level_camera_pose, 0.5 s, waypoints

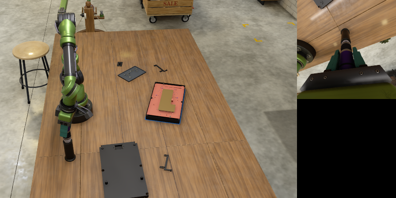R -316 977 1047, -21 98 2, -12 -1 -99, 39. Camera 1902, 2 61 79, 100 -3 0
R421744512479598502488499401039

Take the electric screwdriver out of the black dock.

R421729512480598503488500401001
